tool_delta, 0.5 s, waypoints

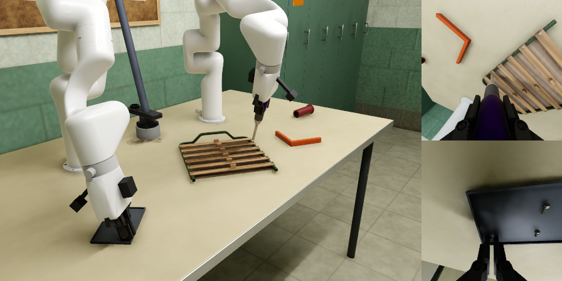R -208 481 669, 25 96 -8, 17 4 98, 6. L 167 318 1125, -4 91 42, -56 33 -76, 36. Camera 512, -1 37 93, 100 2 0

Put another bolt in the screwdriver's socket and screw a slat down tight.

R501501501500500500494 L498499496500500500464
